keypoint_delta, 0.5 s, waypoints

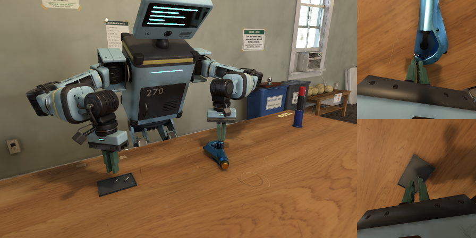R -221 324 559, 1 100 -1, -94 1 35, 12. L 165 331 788, 1 100 0, -98 1 20, 6. Base. Camera 1143, -1 29 96, 100 5 0

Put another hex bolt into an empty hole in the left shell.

R499500499501500501501500501 L502500500482499503511500497 B500500500
